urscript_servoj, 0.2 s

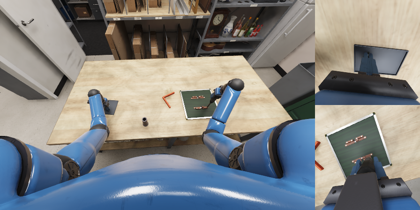R joints 32 20 102 8 -103 -19, 539 -464 183, 34 -6 -94, -17 -99 0, 37. L joints 22 29 60 1 -89 -124, 564 410 16, 0 -1 -100, 98 -21 0, 2. Torso joints 678. Base. Camera 98 -4 829, 52 -3 -86, -6 -100 0
servoj([0.5531, 0.3569, 1.7727, 0.1356, -1.8010, -0.3328]) # right
rq_move(154) # right
servoj([0.3865, 0.5006, 1.0536, 0.0139, -1.5581, -2.1717]) # left
rq_move(250) # left
set_torso([0.678])
set_base([0.000, 0.000, 0.0000])

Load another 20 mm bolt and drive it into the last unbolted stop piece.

servoj([0.5536, 0.3536, 1.7647, 0.1341, -1.7906, -0.3350]) # right
rq_move(181) # right
servoj([0.3772, 0.4638, 1.1546, 0.0162, -1.5938, -2.1402]) # left
rq_move(255) # left
set_base([0.000, 0.000, -0.0001])
